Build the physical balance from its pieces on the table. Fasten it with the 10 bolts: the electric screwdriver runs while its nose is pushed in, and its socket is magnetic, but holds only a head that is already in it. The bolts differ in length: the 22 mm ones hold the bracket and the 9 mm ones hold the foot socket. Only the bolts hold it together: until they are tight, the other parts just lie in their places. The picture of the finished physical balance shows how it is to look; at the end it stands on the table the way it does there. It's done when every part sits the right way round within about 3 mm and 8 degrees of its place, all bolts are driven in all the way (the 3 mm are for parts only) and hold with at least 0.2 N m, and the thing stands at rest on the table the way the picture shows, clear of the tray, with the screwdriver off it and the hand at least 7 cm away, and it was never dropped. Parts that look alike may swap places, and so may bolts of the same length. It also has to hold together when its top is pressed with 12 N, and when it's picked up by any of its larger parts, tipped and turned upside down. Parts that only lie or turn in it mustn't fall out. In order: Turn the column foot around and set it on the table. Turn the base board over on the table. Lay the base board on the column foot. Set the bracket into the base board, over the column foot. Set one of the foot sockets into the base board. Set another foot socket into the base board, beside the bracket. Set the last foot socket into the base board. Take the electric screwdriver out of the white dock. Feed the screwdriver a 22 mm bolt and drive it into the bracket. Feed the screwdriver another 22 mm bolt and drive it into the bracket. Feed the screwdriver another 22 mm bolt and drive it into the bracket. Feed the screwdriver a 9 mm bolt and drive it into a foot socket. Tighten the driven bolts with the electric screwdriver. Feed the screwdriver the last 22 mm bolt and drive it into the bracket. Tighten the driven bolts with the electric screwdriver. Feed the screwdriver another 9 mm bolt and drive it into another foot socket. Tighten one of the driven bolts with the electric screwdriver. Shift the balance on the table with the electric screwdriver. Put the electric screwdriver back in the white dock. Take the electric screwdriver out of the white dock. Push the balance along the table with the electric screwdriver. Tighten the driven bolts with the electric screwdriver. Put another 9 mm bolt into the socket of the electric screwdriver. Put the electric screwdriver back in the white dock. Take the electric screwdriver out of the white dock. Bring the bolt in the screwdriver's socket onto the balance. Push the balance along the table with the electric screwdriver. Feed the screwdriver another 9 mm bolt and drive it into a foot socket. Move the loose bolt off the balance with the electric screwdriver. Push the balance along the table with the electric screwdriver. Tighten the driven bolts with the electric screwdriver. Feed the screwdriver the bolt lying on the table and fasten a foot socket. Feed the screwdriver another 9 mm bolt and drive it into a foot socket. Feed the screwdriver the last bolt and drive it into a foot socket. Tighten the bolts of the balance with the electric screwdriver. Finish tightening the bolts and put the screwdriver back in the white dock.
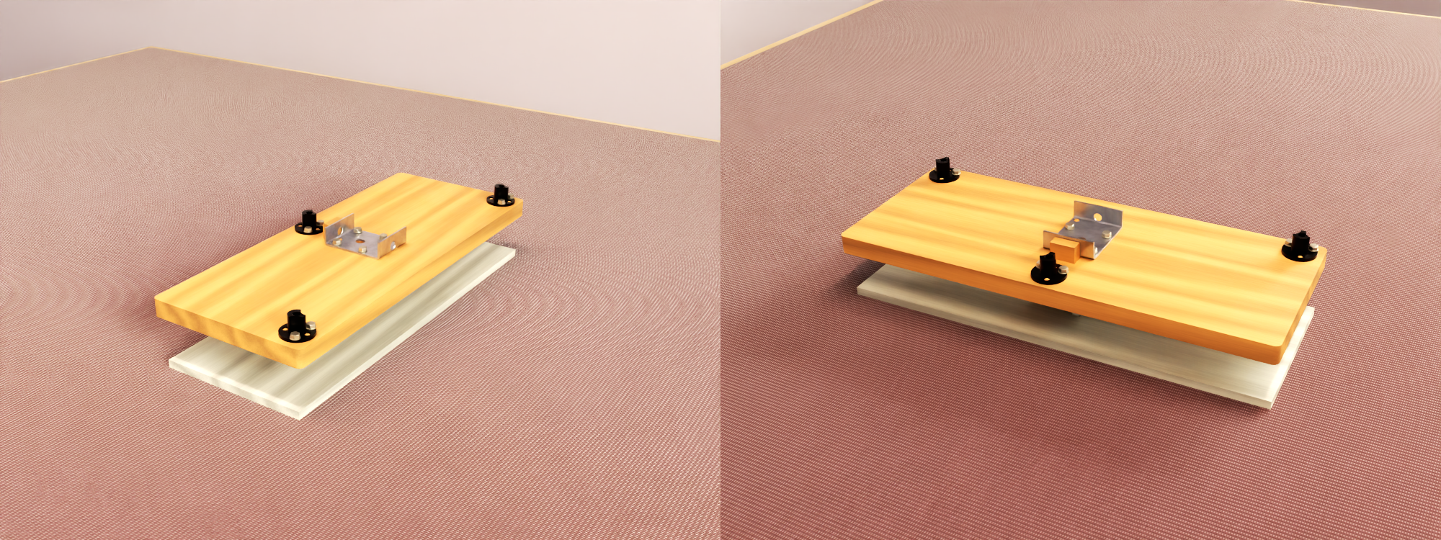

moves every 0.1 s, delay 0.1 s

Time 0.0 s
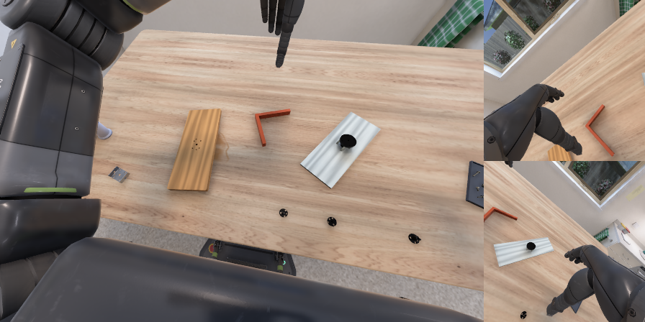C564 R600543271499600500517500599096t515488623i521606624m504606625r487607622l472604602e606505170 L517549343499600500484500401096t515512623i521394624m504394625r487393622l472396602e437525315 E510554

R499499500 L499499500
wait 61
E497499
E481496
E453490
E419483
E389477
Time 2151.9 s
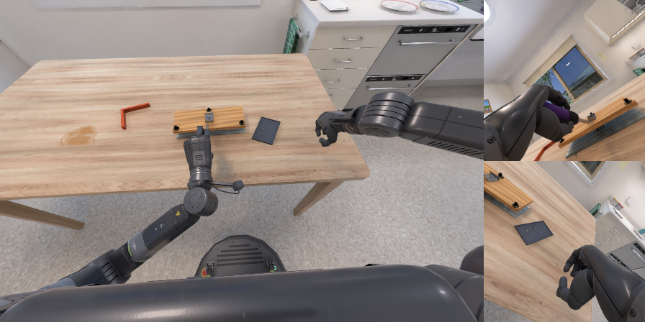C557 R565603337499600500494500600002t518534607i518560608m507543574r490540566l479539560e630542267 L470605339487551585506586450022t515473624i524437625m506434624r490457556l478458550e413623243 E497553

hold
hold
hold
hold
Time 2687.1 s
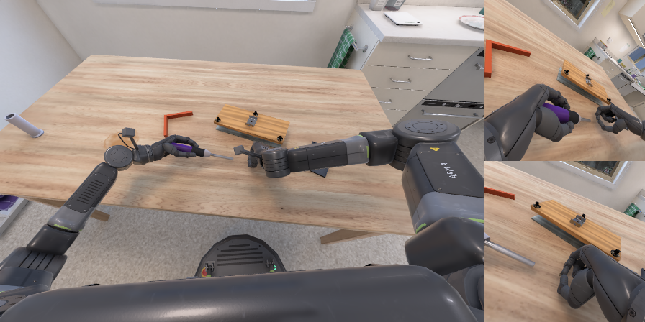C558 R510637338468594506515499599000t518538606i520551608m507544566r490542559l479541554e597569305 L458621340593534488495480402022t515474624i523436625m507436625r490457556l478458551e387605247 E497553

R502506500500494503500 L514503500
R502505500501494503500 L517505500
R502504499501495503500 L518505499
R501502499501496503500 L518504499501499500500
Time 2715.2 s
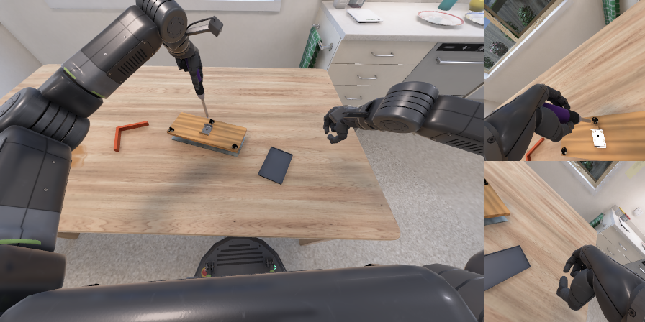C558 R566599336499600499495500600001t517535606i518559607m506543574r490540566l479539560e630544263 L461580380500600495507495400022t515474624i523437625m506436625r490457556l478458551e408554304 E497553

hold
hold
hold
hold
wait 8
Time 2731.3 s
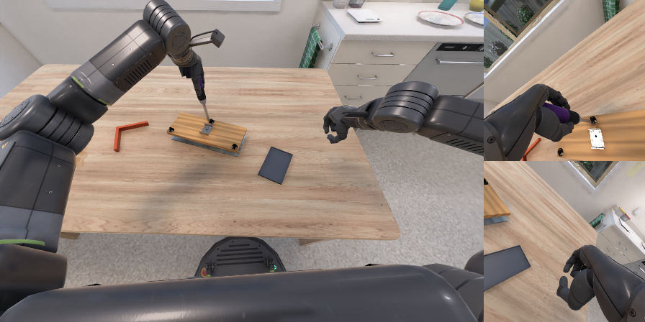C558 R566599336500600499495501600001t517535606i518559607m506543574r490540566l479539560e629544263 L461586380500600494507494400022t515474624i523437625m506436625r490457556l478458551e407557304 E497553

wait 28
Lm500510496
hold
hold
L499498498
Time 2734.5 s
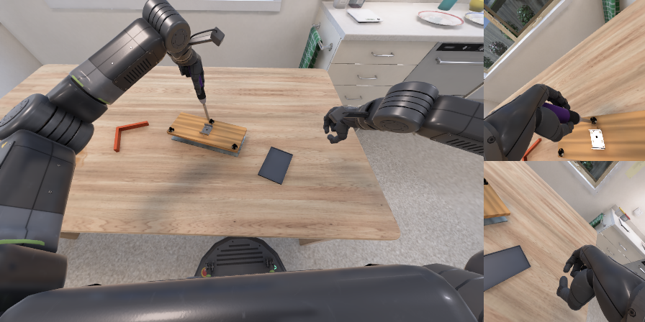C558 R566599336499600499495500600001t517535606i518559607m506543574r490540566l479539560e630544263 L461585380500600495507495400022t515474624i523437625m506436625r490457556l478458551e408557304 E497553

hold
L498499498
L498500499
L499501499
L499500499
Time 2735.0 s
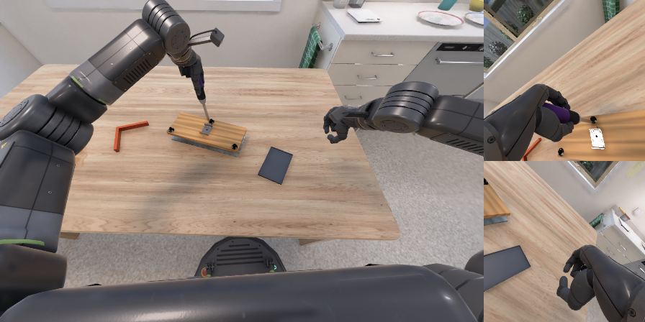C558 R566599336499600499495500600001t517535606i518559607m506543574r490540566l479539560e629544263 L461586380500600495507495400022t515474624i523437625m506436625r490457556l478458551e407557304 E497553

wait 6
L499498499
L499497499
L499495499
L500494499
hold
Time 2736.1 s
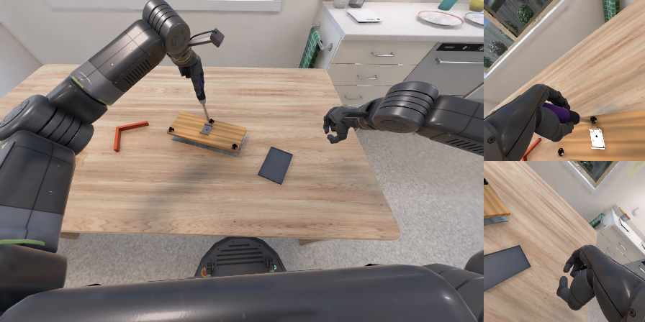C558 R566599336500600499495501600001t517535606i518559607m506543574r490540566l479539560e630544263 L461585380500600495507495400022t515474624i523437625m506436625r490457556l478458551e407557304 E497553

hold
L499497499
hold
hold
L499498499
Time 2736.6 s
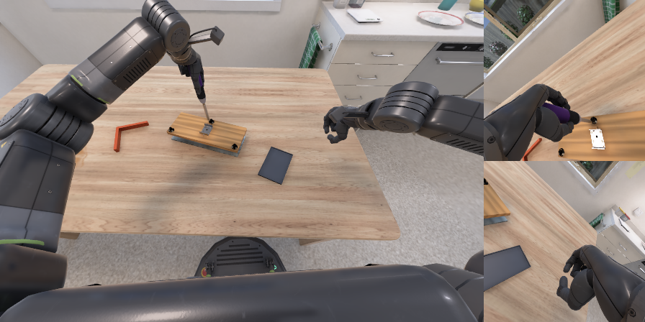C558 R566599336499600499495500600001t517535606i518559607m506543574r490540566l479539560e630544263 L461585380500600495507495400022t515474624i523437625m506436625r490457556l478458551e408557304 E497553

hold
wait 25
L500499498
hold
L500499498
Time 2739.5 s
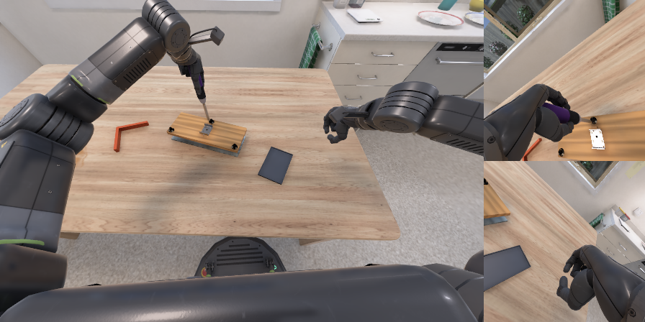C558 R566599336499600499495500600001t517535606i518559607m506543574r490540566l479539560e630544263 L461585380500600495507495400022t515474624i523437625m506436625r490457556l478458551e408557304 E497553

hold
hold
hold
Li498513495
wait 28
L499499498
L499500498
L499501498
L499501499
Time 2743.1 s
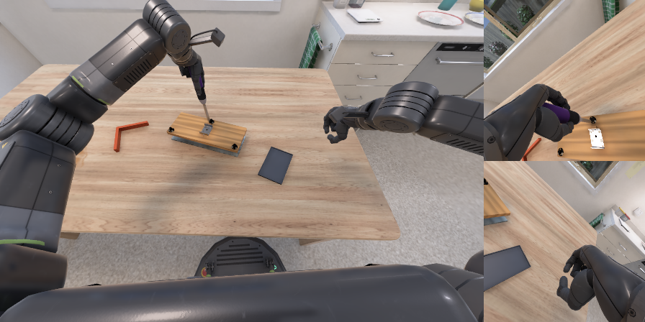C558 R566599336499600499495500600001t517535606i518559607m506543574r490540566l479539560e629544263 L461585379500600495507495400022t515474624i523437625m506436625r490457556l478458551e407557304 E497553

L499501499
hold
hold
hold
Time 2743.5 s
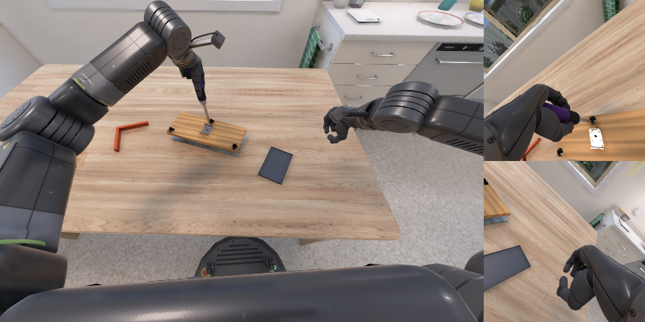C558 R566599336499600499495500600001t517535606i518559607m506543574r490540566l479539560e630544263 L461586380500600495507495400022t515474624i523437625m506436625r490457556l478458551e407558304 E497553

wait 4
L499499499i498512496
L500500498
L500501498
hold
L499500499
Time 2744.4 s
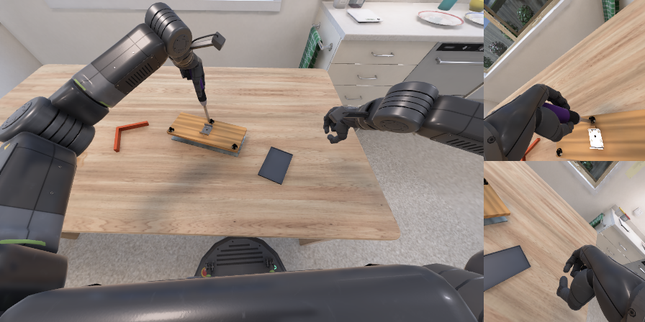C558 R566599336499600500495500600001t517535606i518559607m506543574r490540566l479539560e630544263 L461587379500600495507495400022t515474624i522437625m506436625r490457556l478458551e407558304 E497553

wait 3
Lt502472490i499514495m500511495
L499503499t503469488i498516494m500513494
L499507499t503468488
L499509498i498516494
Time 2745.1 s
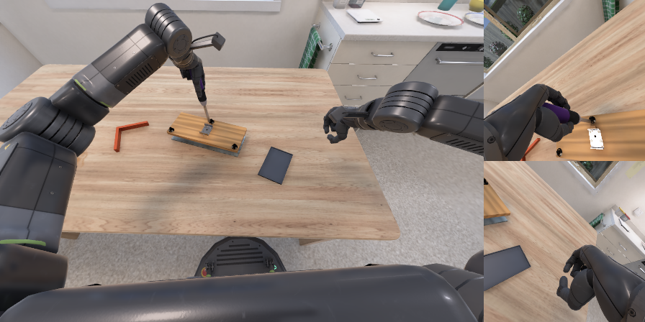C558 R566599336499600500495500600001t517535606i518559607m506543574r490540566l479539560e629544263 L461587380500600495507495400022t514474624i523437625m507436625r490457556l478458551e407559304 E497553

L499509499
L499508499
hold
hold
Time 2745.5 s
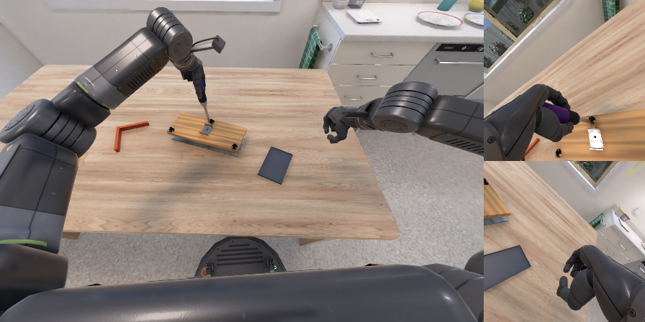C557 R572594337499600500494500600001t517535606i518559607m506543574r490540566l479539560e636539265 L468583380500600496507496400022t514474624i523437625m507436624r490457556l478458551e414555304 E497553

hold
Lt504467487
hold
L499508499
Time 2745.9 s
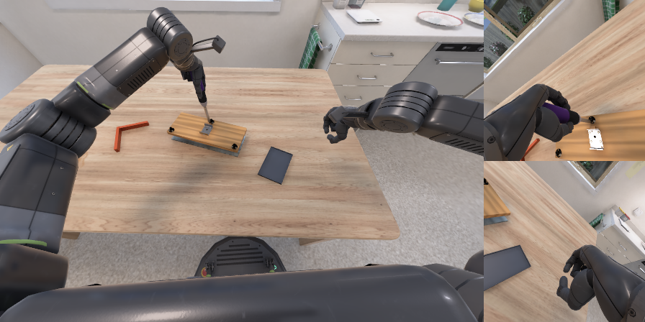C557 R572594337499600500494500600001t517535606i518559607m506543574r490540566l479539560e636539265 L468583380500600495507495400022t514474624i523437625m507436624r490457556l478458551e414555304 E497553

L499509499
hold
hold
L498510499
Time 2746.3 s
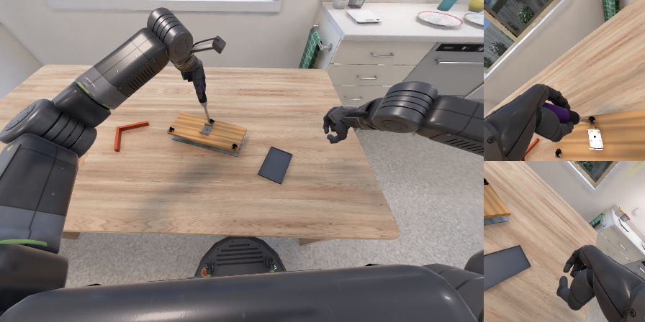C557 R572594337499600500494500600001t517535606i518559607m506543574r490540566l479539560e636539265 L468584380500600496507496400022t514474624i523437625m507436624r490457556l478458551e414555304 E497553

hold
hold
L499510499
Lt505467487
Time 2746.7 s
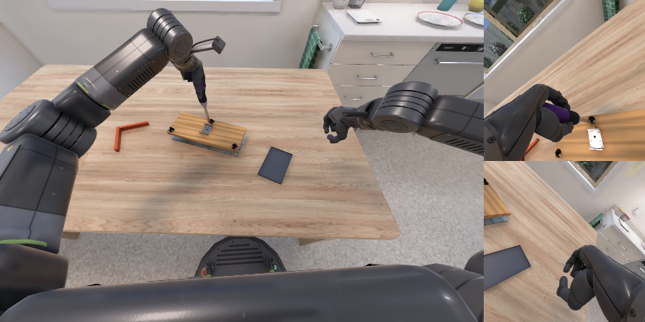C557 R572594337499600500494500600001t517535606i518559607m506543574r490540566l479539560e636539265 L468584380500600496507496400022t514474624i523437625m507436624r490457556l478458551e414555304 E497553

hold
L499510499
hold
L499510499
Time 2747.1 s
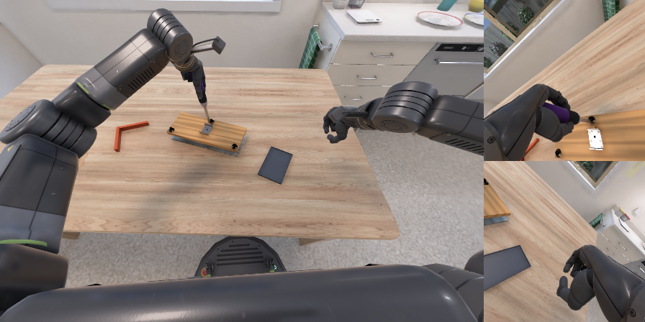C557 R572594337499600500494500600001t517535606i518559607m506543574r490540566l479539560e636539265 L468584380500600496507496400022t515474624i523437625m507436624r490457556l478458551e414555304 E497553

hold
hold
L499510499
hold
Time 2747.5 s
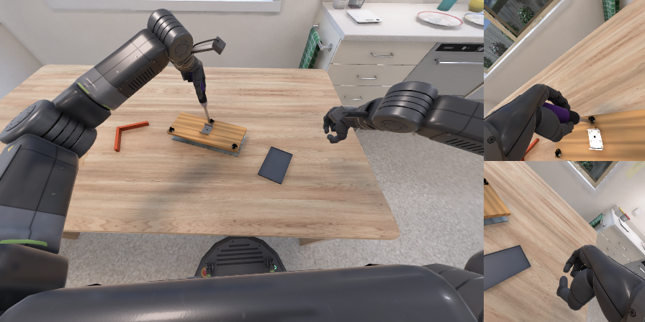C557 R572594337499600500494500600001t517535606i518559607m506543574r490540566l479539560e636539265 L468584380500600496507496400022t515474624i523437625m507436624r490457556l478458551e414555304 E497553

L499510499
hold
L499511499
hold
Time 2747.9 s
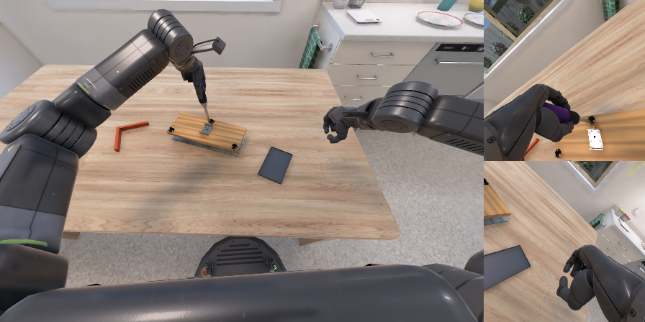C557 R572594337499600500494500600001t517535606i518559607m506543574r490540566l479539560e636539265 L468584380500600496507496400022t515474624i523437625m507436624r490457556l478458551e414555304 E497553

Lt504467487i498515495m498514494
hold
hold
hold
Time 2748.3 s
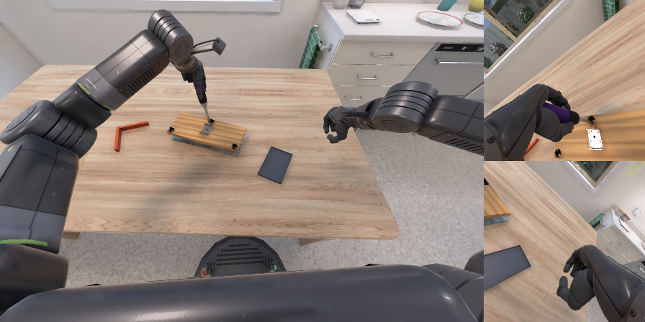C557 R572594337499600500494500600001t517535606i518559607m506543574r490540566l479539560e636539265 L468584380500600496507496400022t514474624i524437625m506436624r490457556l478458551e414555304 E497553

hold
hold
hold
Lt492472489e521549497
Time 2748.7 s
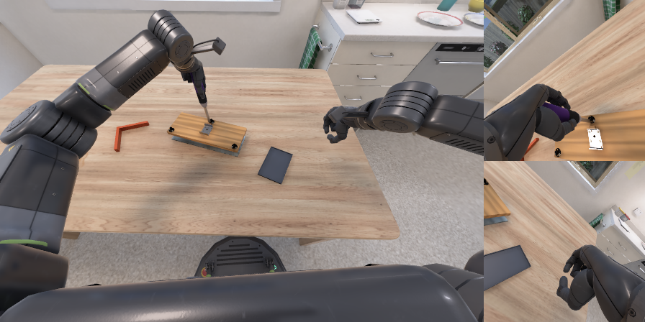C557 R572594337499600500494500600001t517535606i518559607m506543574r490540566l479539560e636539265 L468584380500600495508495400018t526470623i524437625m504437624r490457556l478458551e414555304 E497553

Lt485482493i498514494m501515493
L496510498t484482493i498513495
L496510498t490479491i498511496m501512495
hold
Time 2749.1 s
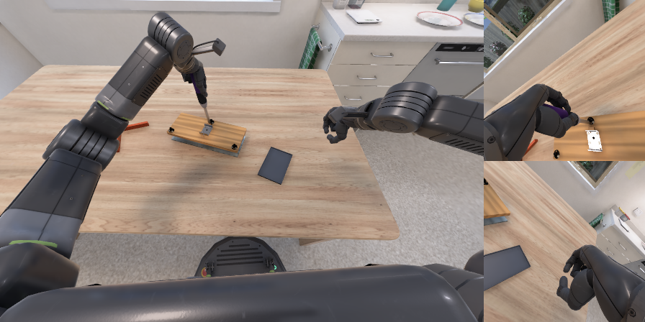C557 R572594337499600500494500600001t517535606i518559607m506543574r490540566l479539560e636539265 L468585380502600496507496400009t530464622i524441624m505438624r489457556l478458551e419567304 E497553

hold
L498511498
hold
hold
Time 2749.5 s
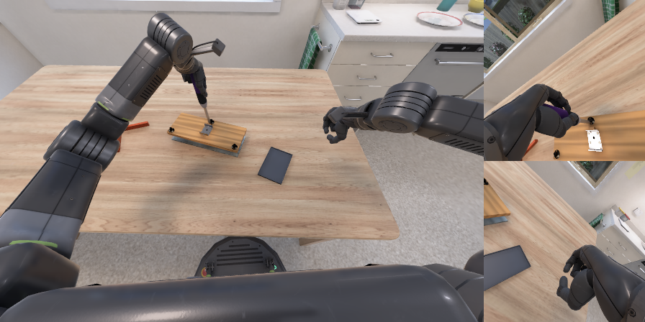C557 R572594337499600500494500600001t517535606i518559607m506543574r490540566l479539560e636539265 L468585381502600496507496400009t530463621i524440624m506438624r489457556l478458551e419567304 E497553

hold
hold
hold
Le507513498
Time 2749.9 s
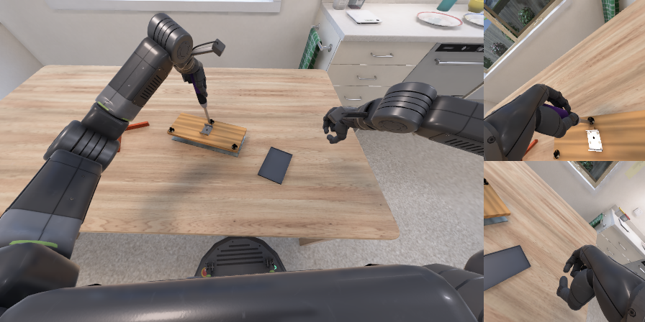C557 R572594337499600500494500600001t517535606i518559607m506543574r490540566l479539560e636539265 L468585381502600497507496400009t530463621i524440624m506437624r489457556l478458551e419567304 E497553

L498509499t489481492i498510496m500511495
L498506498t489483493
L498503499t489484494i498509497m500510496
L498500499t489485494
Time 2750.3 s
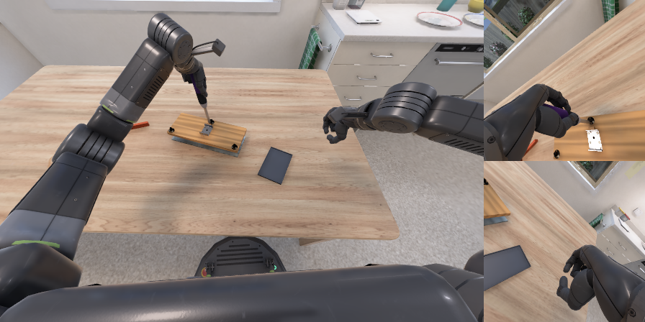C557 R572594338499600500494500600001t517535606i518559607m506543574r490540566l479539560e636539265 L468585381501600496507496400009t530463621i524440624m505437624r489457556l478458551e421569304 E497553

L498499498i498509497m500509496
Lt489485495
Lt489486495i498508497
hold
